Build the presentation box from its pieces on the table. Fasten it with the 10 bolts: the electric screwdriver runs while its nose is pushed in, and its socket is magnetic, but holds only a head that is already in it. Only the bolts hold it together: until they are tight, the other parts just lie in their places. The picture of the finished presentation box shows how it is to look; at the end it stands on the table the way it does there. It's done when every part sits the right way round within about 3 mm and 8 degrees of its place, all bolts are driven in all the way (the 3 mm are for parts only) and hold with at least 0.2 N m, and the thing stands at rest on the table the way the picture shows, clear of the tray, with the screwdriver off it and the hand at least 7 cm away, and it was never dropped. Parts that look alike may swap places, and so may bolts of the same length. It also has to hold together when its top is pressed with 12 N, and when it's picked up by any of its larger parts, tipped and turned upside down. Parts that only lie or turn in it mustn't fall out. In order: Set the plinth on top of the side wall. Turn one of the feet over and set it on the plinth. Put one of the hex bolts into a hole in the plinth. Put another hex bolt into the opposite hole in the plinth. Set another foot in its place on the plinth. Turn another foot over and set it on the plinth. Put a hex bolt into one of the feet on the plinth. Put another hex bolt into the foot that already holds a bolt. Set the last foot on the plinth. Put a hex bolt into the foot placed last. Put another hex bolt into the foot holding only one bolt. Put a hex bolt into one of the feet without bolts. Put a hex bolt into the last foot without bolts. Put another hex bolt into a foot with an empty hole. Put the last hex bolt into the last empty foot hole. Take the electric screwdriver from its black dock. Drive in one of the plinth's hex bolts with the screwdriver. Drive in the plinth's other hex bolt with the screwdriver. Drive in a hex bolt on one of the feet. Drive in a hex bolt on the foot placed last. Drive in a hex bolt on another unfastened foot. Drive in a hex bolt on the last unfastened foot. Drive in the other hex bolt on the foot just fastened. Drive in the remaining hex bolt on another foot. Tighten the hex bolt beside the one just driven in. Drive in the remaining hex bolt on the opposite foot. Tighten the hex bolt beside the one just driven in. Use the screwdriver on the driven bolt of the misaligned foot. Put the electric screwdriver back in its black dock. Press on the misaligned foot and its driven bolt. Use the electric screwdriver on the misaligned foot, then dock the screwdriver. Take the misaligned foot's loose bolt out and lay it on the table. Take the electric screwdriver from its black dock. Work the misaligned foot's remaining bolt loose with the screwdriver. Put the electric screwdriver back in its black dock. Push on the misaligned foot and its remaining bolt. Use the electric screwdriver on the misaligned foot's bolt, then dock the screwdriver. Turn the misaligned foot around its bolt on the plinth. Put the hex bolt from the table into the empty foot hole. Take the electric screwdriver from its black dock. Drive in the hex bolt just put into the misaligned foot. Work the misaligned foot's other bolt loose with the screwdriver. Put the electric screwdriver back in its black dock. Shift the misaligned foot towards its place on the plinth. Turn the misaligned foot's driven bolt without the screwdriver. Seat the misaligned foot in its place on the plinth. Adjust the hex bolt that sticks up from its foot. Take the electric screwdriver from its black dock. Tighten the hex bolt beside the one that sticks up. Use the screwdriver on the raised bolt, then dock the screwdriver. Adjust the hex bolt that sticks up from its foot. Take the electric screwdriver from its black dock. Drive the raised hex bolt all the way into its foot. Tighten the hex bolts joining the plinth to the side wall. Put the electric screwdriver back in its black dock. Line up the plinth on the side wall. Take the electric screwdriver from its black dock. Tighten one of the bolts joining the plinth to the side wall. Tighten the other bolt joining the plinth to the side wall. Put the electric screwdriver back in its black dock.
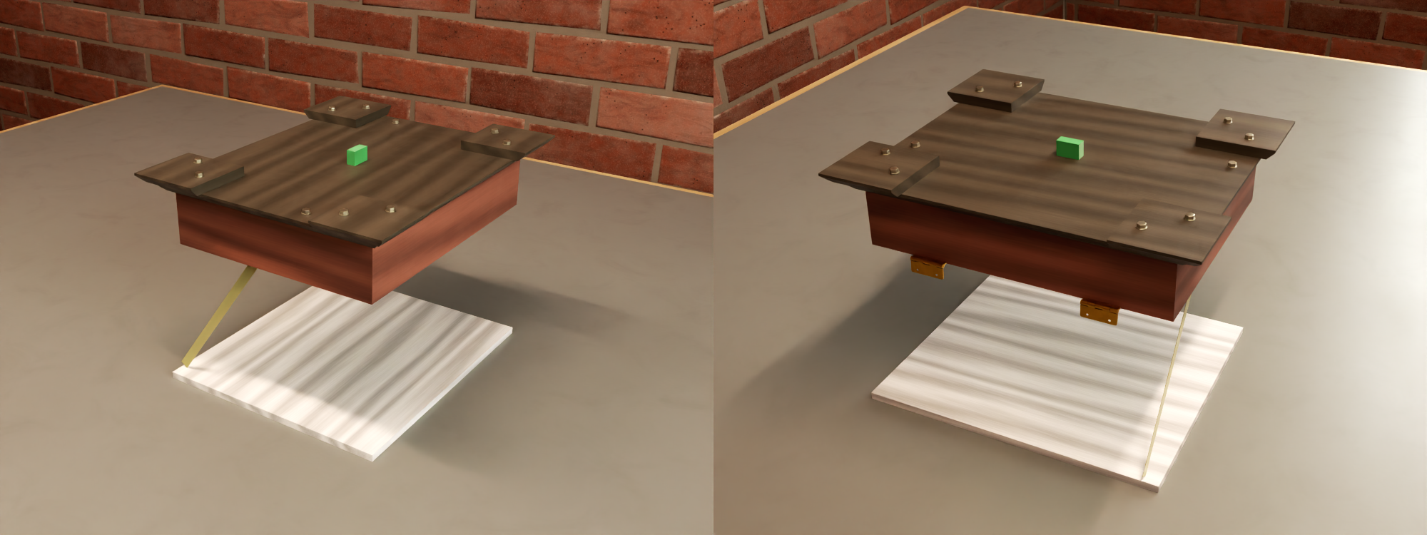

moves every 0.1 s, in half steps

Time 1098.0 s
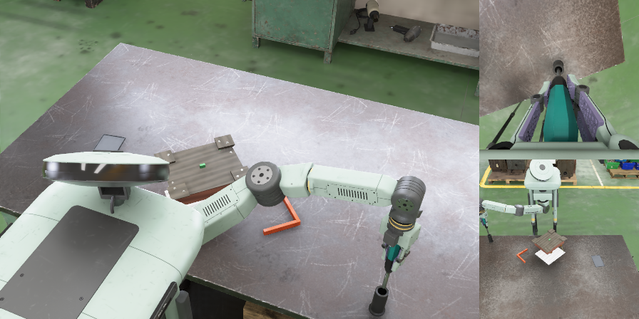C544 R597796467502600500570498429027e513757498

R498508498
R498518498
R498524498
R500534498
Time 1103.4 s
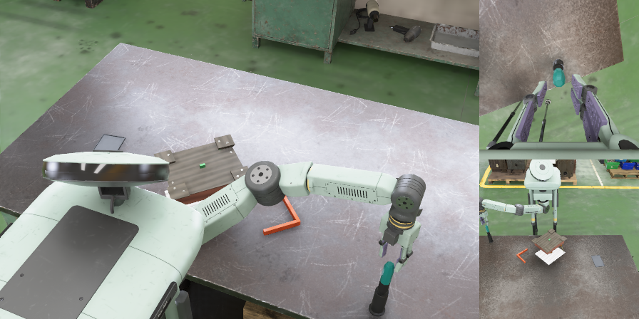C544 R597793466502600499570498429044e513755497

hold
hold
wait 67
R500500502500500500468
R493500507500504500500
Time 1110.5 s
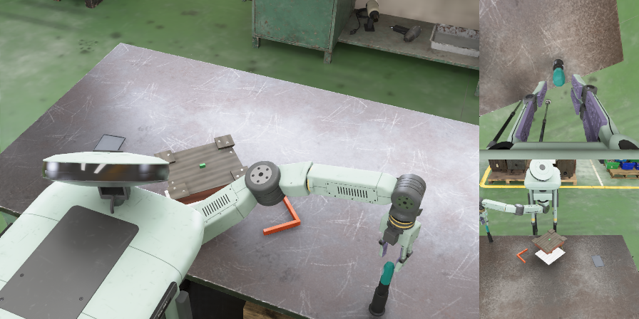C544 R597793466502600500570498429042e513755497

R485500517500510500500
R469500534500518500500
R456502550500528500500
R442502565500536500500
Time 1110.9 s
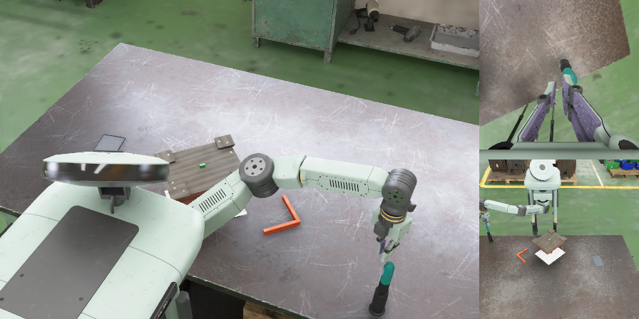C544 R591793473502600500561498421012e508755506

R434502574500542500500
R428502579500546500500
R425504582500548502500
R425504582500548502500
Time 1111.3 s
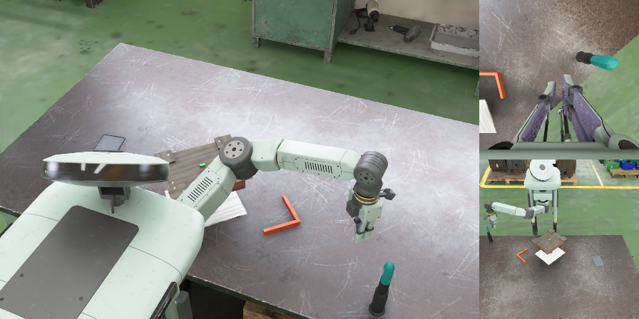C544 R577794489503600499533498406012e494755523

R426504580500546502500
R427504582500546500500
R429502581500546500500
R429502581500546500500
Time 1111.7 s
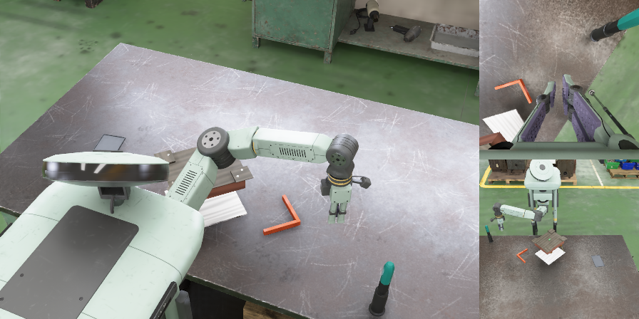C544 R562795505504600499501498400012e478758536

R425504584502546502500
R425504584502546502500e417508535
R429502581500546500500e417502526
R429500581500546500500
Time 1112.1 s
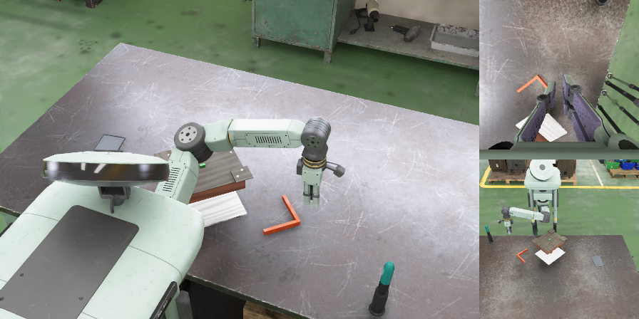C544 R547795523504600498468500405012e460760544

R428504579500546500500e417498514
R427504582502546500500
R426502580502546500500e422506509
R424502580502548500500e423496503
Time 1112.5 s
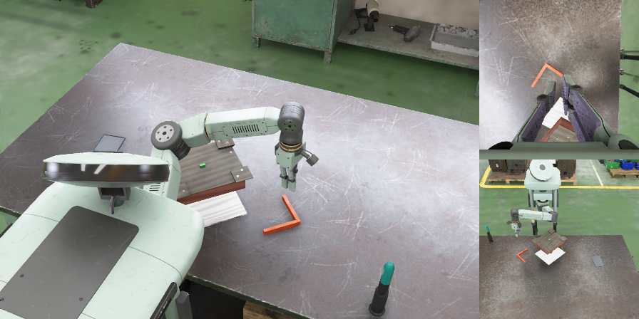C544 R532796539504600497439501421012e443762547

R425502582500548500500
R425502582502546500500e433506499
R427504582502546500500e436496493
R427504582502546500500e439492490
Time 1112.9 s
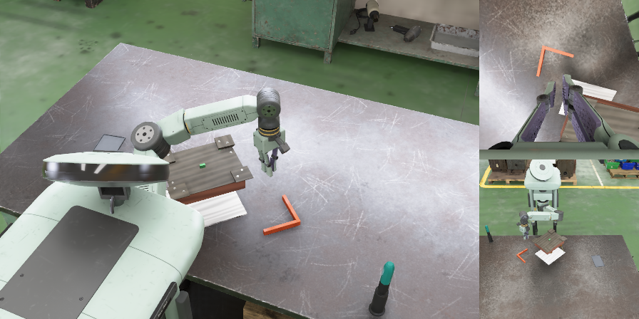C544 R517796556504600497417502445012e429762546

R426502580502546500500
R428504579502546500500e452498490
R427506582502546500500e458494489
R425502582502548500500
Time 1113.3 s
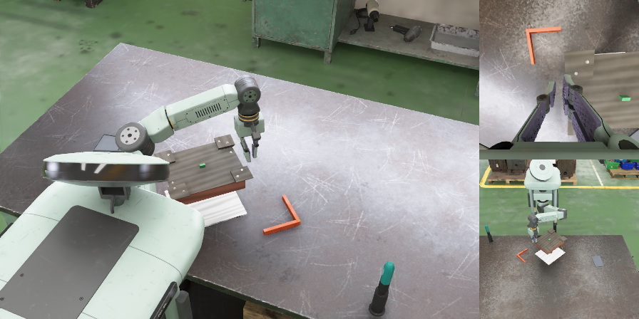C544 R501797573504600496403503475012e418761545

R428502579502546498500
R428504579502546498500e474496492
R424504578502546500500
R429504573502542500500
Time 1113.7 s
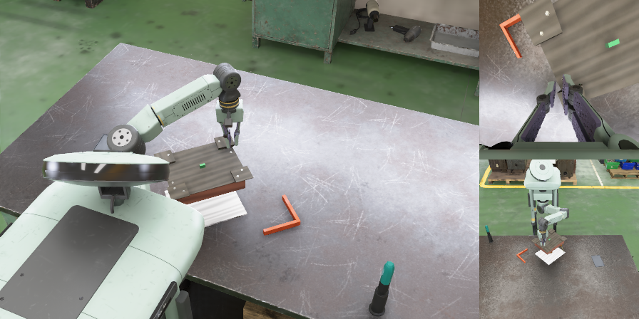C544 R486797590505600495400505508012e413762543

R440508565502536500500
R460512550502528500500
R475512531502518500500
R488512514502510500500
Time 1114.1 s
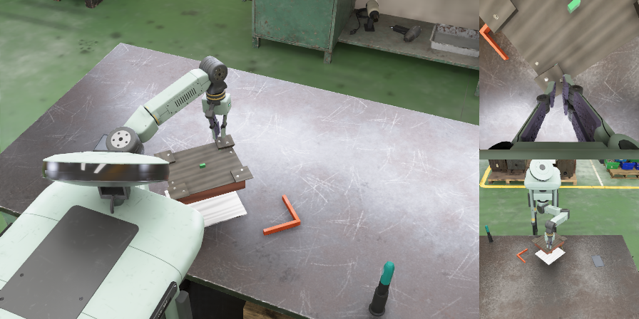C544 R477799600505600495404506527012e412765544

R497510505
R502506500
hold
hold
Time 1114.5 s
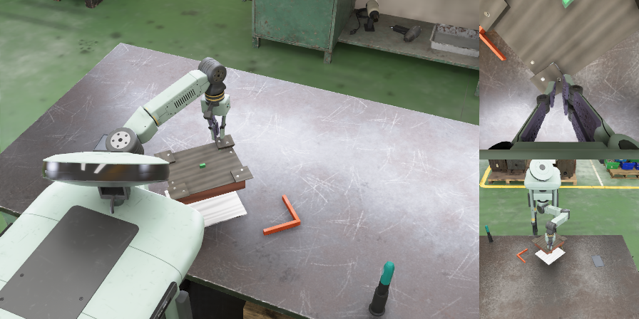C544 R476801601505600496405506530012e411766544

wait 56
R500502500500498500500
R500502500500490500500
R500504500498480502500
R498506500498464502500
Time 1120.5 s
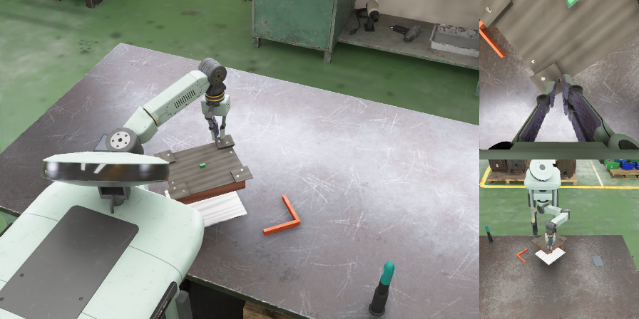C544 R476801601504600496403505523012e411766544

R498508500498452502500
R496508501498448502500e493492495
R498508500498452500500
R498508500498466500500
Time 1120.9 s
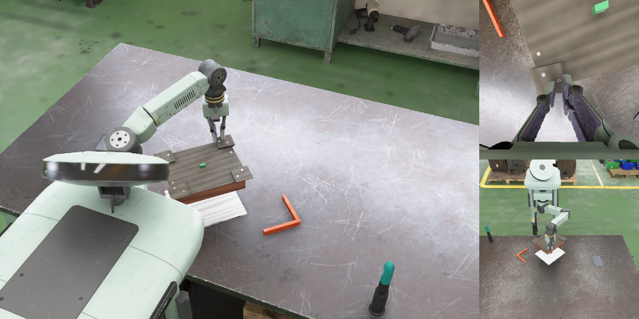C544 R476803601504600496401504489012e410764543

R498508500500478500500
R500506500500490500500
R500506500500496500500
R500506500
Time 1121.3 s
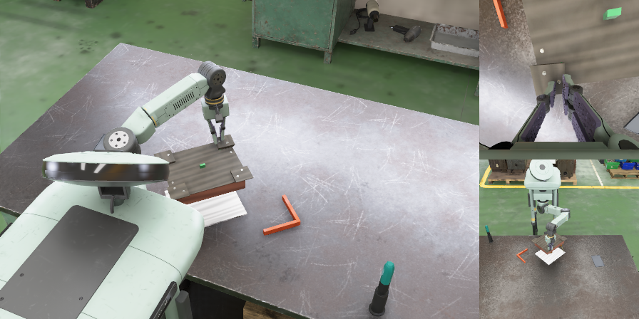C544 R476804601505600496402504478012e410765543

R500506500
R500504500
hold
hold
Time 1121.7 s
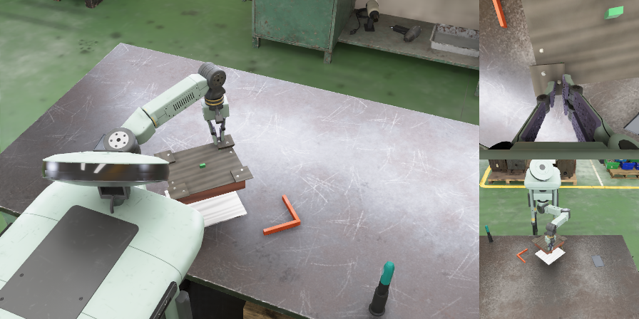C544 R476805601505600496402504478012e409765543

hold
hold
hold
hold
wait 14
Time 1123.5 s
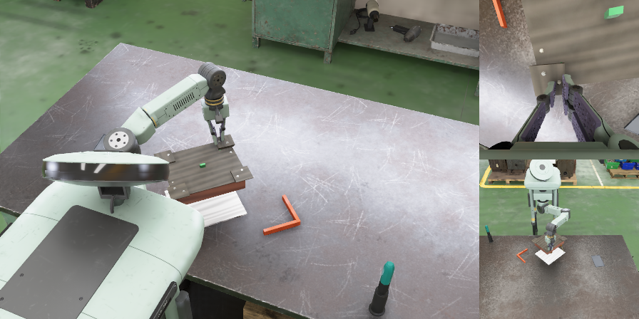C544 R476805601505600496402504479012e409765543

hold
hold
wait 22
R500502500500500500488
hold
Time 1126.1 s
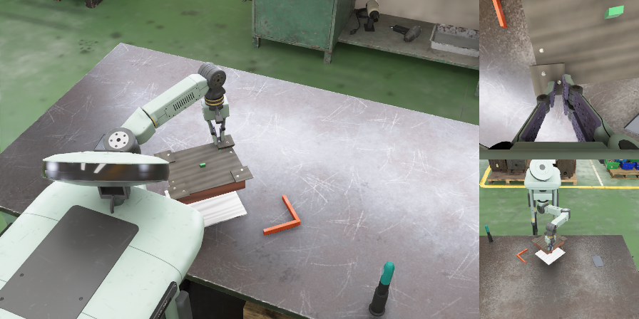C544 R476805601505600496402504479010e409765543

hold
hold
hold
hold
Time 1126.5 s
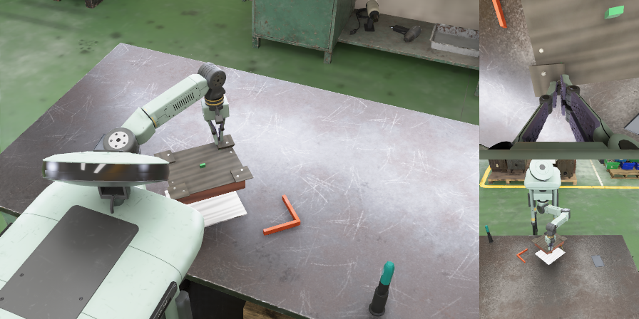C544 R476805601505600496402504479005e409765543

hold
hold
hold
hold
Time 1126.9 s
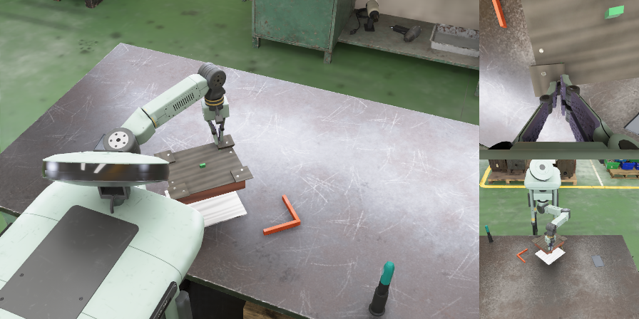C544 R476805601505600496402504479005e409765543

hold
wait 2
R500500500498490500500
R500500500498480500500
R498500500498472500500
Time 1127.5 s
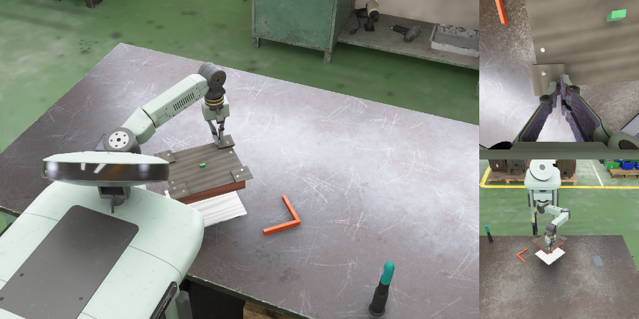C544 R476805601505600496404503472005e409765543

R498500500500470500500
R498500500498470502500
R500500500498470502500
R500500500498470502500
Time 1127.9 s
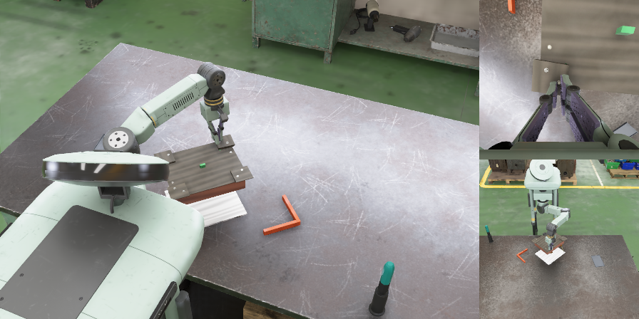C544 R476805601505600495412502453005e409764543

R500500498500470502500
R500500498500470502500
R500502498500470500500
R500502500498470500500
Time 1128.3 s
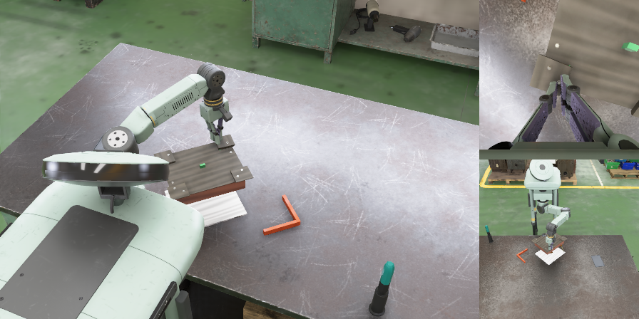C544 R475805601504600496422501437005e408763542

R500502500498472500500
R500502500498472502500
R500502498500470502500
R500502498498470502500
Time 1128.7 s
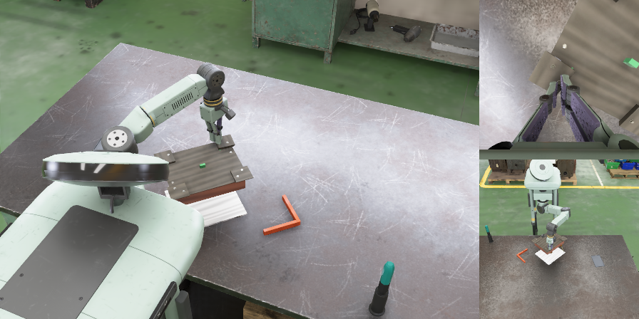C544 R475805600504600496439500421005e408762542

R500502498498472500500
R500502500498472500500
R500502500500472500500
R500502500498470502500
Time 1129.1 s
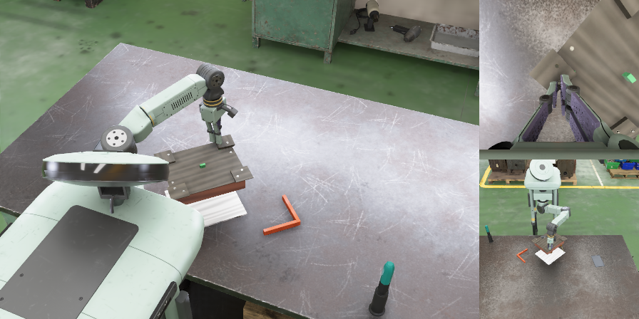C544 R475805600505600496456498410005e408762542

R500502498498472502500
R500502500500480502500
hold
R500502500500498500500
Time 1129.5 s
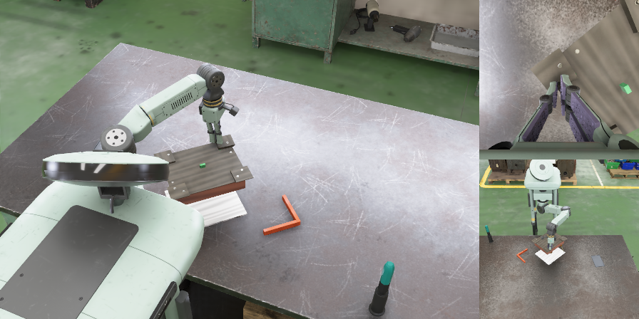C544 R475805600505600496470498405005e408761541

hold
hold
hold
hold
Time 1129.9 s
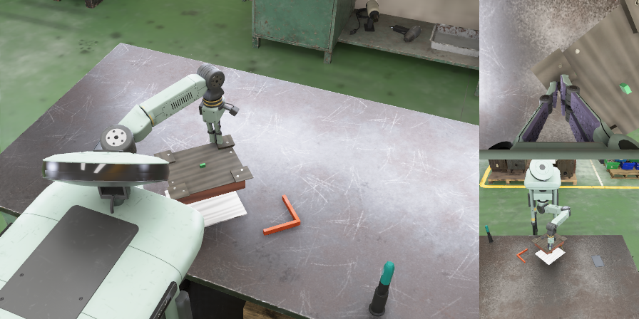C544 R475805600504600496470498405005e408761541

hold
hold
hold
hold
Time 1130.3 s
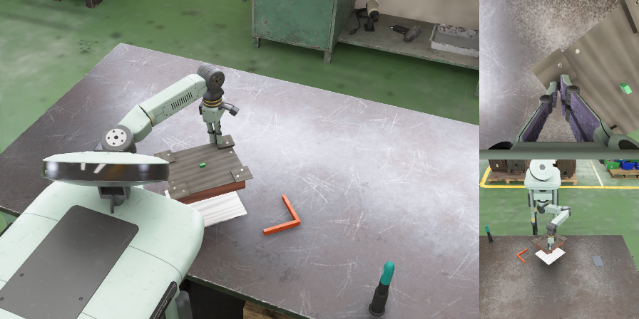C544 R475805600505600496470498405005e408761541

hold
hold
hold
hold
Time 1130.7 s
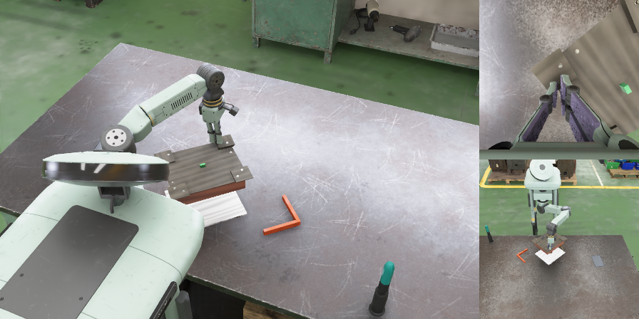C544 R475805600505600496470498405005e408761541

hold
hold
hold
hold
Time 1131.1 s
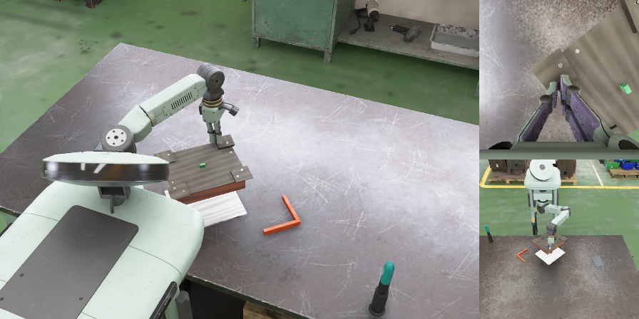C544 R475805600504600496470498405004e408761541

hold
hold
hold
hold
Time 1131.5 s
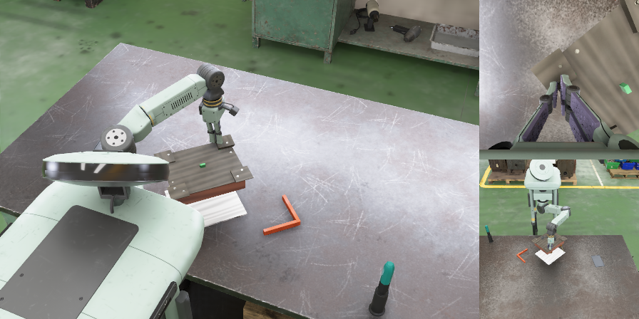C544 R475805600504600496470498405004e408761541

hold
hold
hold
hold
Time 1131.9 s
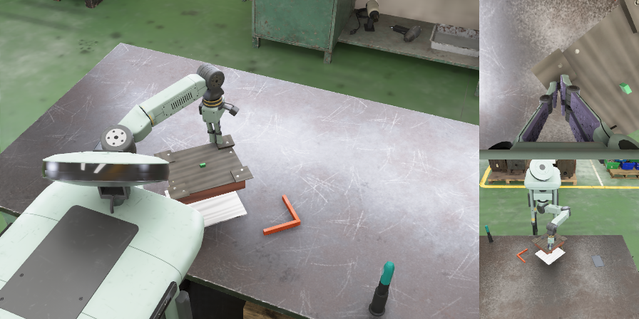C544 R475805600505600496470498405004e408761541

hold
hold
hold
hold
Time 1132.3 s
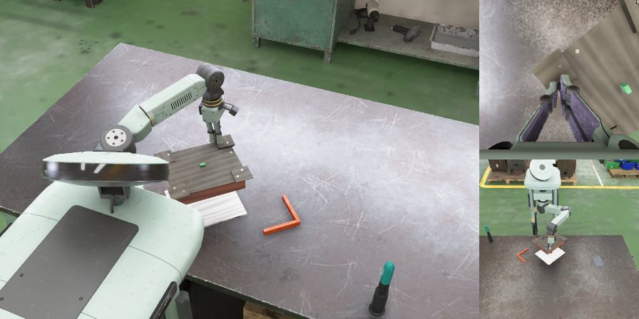C544 R475805600505600496470498405004e408761541

hold
hold
hold
hold
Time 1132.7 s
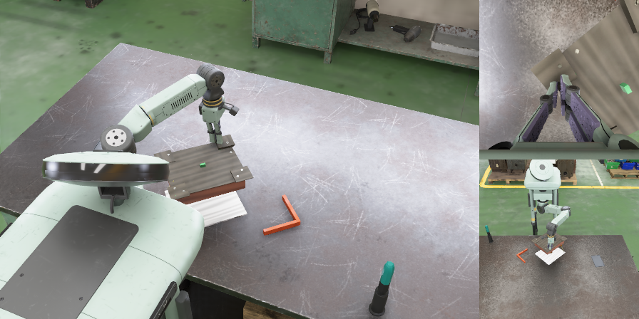C544 R475805600505600496470498405004e408761541

hold
hold
hold
hold
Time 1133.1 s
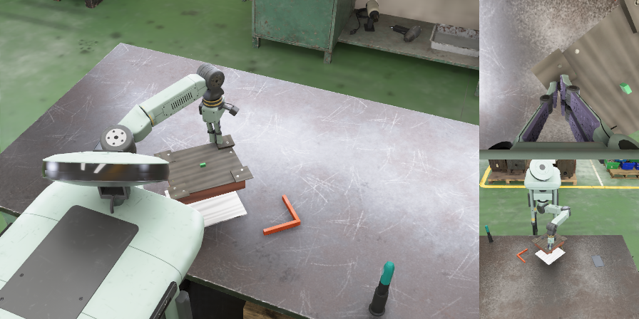C544 R475805600505600496470498405004e408761541

hold
hold
hold
hold
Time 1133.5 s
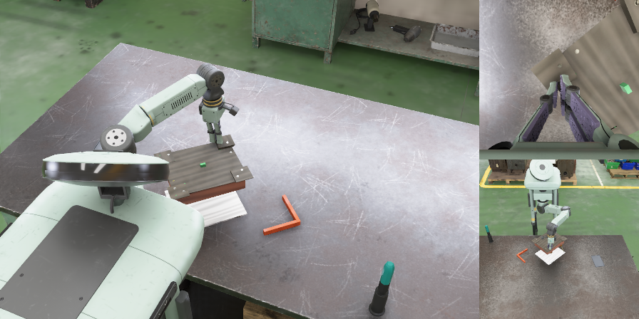C544 R475805600505600496470498405004e408761541

R500502500500498500500
R500502500500488500500
R500502500498476500500
R500502498498470502500
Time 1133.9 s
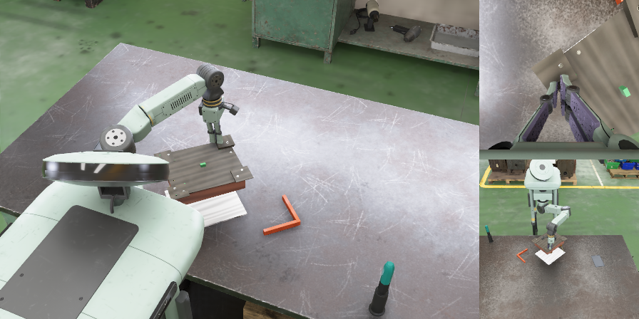C544 R475805600505600496477497403004e408760541

R500502498498470502500
R500506498498470502500
R500504500498470500500
R500500502500502500500
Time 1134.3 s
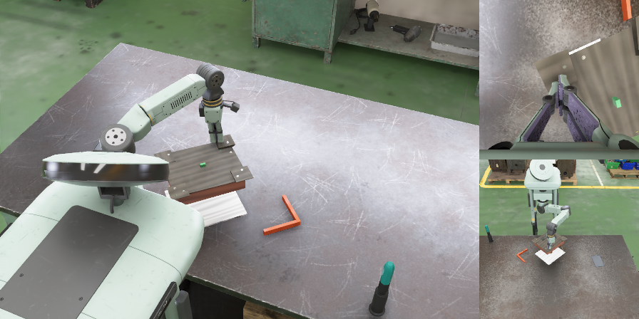C544 R475805599505600496498496400000e408759541

hold
hold
hold
hold
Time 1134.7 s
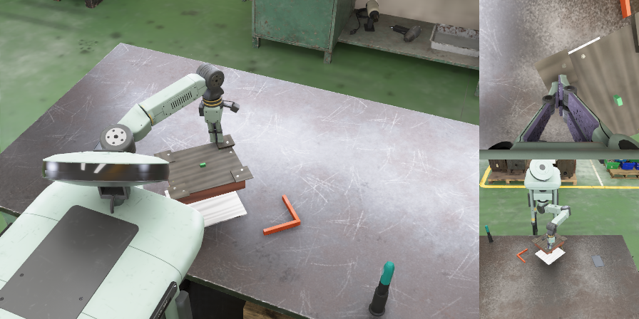C544 R475805600505600496492496400000e408759541

hold
hold
hold
hold
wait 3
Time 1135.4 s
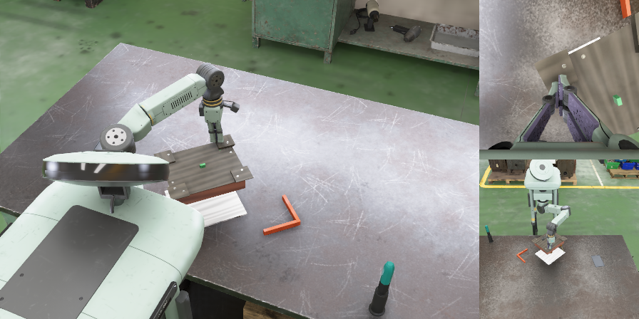C544 R475805600505600496492496400000e408759541

hold
hold
hold
hold
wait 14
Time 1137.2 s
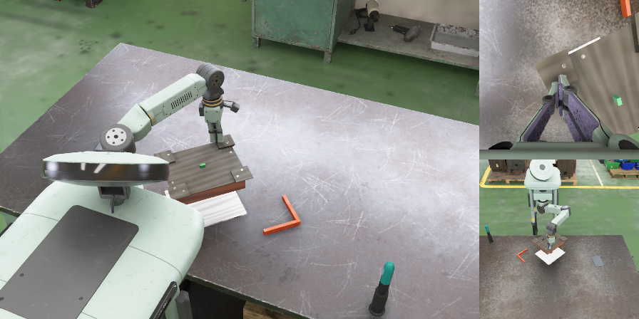C544 R475805600505600496492496400000e408759541

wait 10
R500502500
hold
hold
hold
hold
hold
hold
hold
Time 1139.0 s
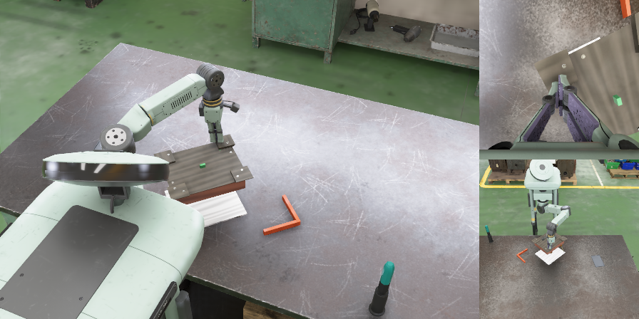C544 R475805600505600496492496400000e408759541

hold
hold
hold
hold
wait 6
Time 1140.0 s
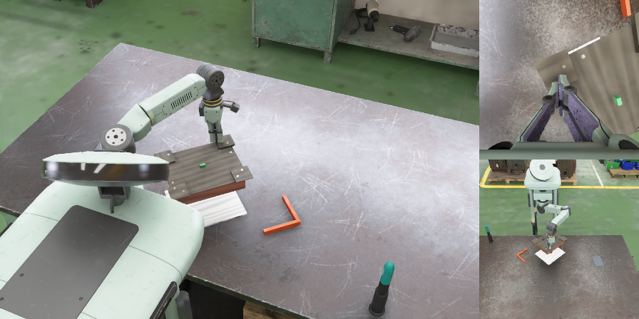C544 R475805600505600496492496400000e408759541

R500500500
R500498500
R500494500
R500490500
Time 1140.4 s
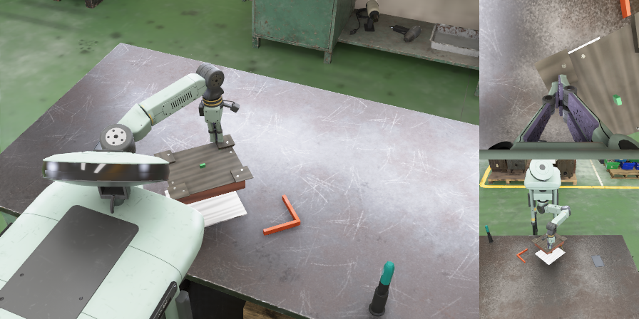C544 R475804600505600496492496400000e408759541

R504486497500498500514
R508488497500492500513
R513490494500484500500
R519494493498478502500
